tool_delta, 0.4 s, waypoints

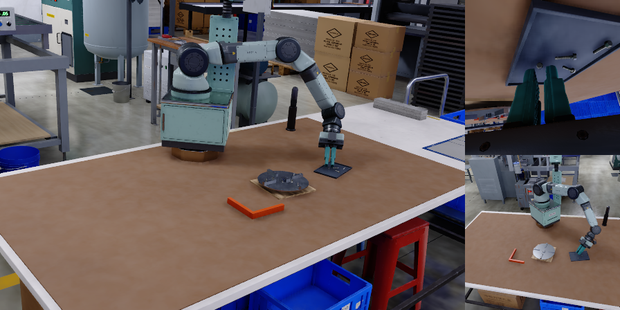R 430 713 1911, -9 74 -67, 99 -1 -14, 11. Camera 739, 2 35 94, 100 -7 0

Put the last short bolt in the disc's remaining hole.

R503500503500499500500
